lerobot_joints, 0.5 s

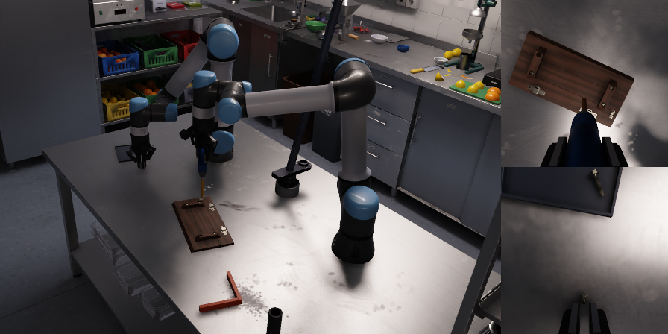R joints -32 0 143 144 90 -114, 416 -484 792, 0 0 -100, -99 13 0, 8. L joints 42 9 91 102 90 48, 389 -50 1033, 1 0 -100, 11 -99 1, 32. Camera 1267 1269 1892, -56 -67 -50, -79 62 5
{"right_j1.pos": -32.0, "right_j2.pos": 0.3, "right_j3.pos": 143.4, "right_j4.pos": 143.8, "right_j5.pos": 90.0, "right_j6.pos": -114.3, "right_grip.pos": 9, "left_j1.pos": 41.6, "left_j2.pos": 9.1, "left_j3.pos": 91.4, "left_j4.pos": 101.6, "left_j5.pos": 90.2, "left_j6.pos": 47.9, "left_grip.pos": 38}

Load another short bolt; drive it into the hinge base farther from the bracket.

{"right_j1.pos": -32.0, "right_j2.pos": 1.4, "right_j3.pos": 143.8, "right_j4.pos": 145.3, "right_j5.pos": 90.0, "right_j6.pos": -114.3, "right_grip.pos": 11, "left_j1.pos": 41.6, "left_j2.pos": 9.1, "left_j3.pos": 91.3, "left_j4.pos": 101.5, "left_j5.pos": 90.2, "left_j6.pos": 48.0, "left_grip.pos": 26}
